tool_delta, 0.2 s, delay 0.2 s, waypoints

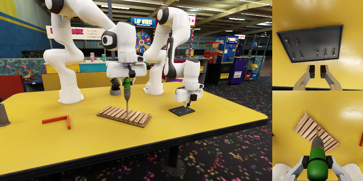R -45 175 677, -1 100 1, -95 0 -30, 36. L 333 345 795, 1 100 0, 92 -1 39, 12. Camera 401, 0 30 95, 100 -1 0

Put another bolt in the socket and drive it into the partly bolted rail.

R502502499500500500464 L501500500500500500500
